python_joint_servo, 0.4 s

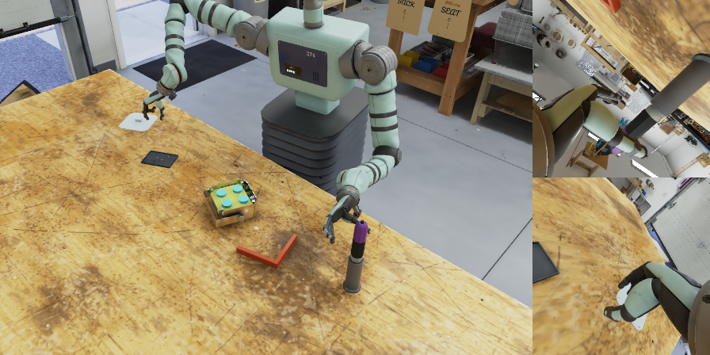R joints 11 107 -39 128 59 -74 140, 350 -495 89, 1 0 -100, 54 -84 0, 25, tips 13 13 104, 13 66 105, 5 37 62. L joints 11 19 7 106 -17 -31 -41, 566 422 154, 60 80 0, -80 60 0, 81, tips 12 10 103, 20 -89 104, 6 -90 106. Torso joints 227. Base. Camera 1424 748 1026, -65 -45 -61, -56 83 0
right.servo_j([0.189, 1.861, -0.678, 2.228, 1.028, -1.290, 2.450])
right.gripper.move(0.025)
right.move_thumb(0.013, 0.013, 0.104)
right.move_index(0.013, 0.066, 0.105)
right.move_middle(0.005, 0.037, 0.062)
left.servo_j([0.193, 0.331, 0.124, 1.847, -0.299, -0.533, -0.712])
left.gripper.move(0.081)
left.move_thumb(0.012, 0.010, 0.103)
left.move_index(0.020, -0.089, 0.104)
left.move_middle(0.006, -0.090, 0.106)
torso.move(0.227)
base.move(0.000, 0.000, 0.000)

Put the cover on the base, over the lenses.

right.servo_j([0.092, 1.988, -0.764, 2.017, 0.996, -0.955, 2.392])
right.move_index(0.013, 0.065, 0.105)
right.move_middle(0.005, 0.037, 0.063)
left.servo_j([0.193, 0.331, 0.123, 1.848, -0.299, -0.534, -0.712])
left.move_thumb(0.012, 0.010, 0.104)
left.move_index(0.020, -0.089, 0.105)
left.move_middle(0.006, -0.089, 0.106)
